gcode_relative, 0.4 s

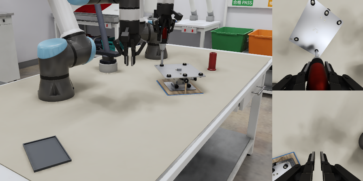R 348 -291 171, 0 0 -100, -91 -41 0, 14. L 334 -2 216, -2 -3 -100, -24 -97 3, 38. Camera 962 -1166 433, -52 78 -34, 83 56 0

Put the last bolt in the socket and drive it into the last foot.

T2 G91 G1 X0.3 Y-0.6 Z-0.1 A0.0 B0.0 C0.0 S28.0
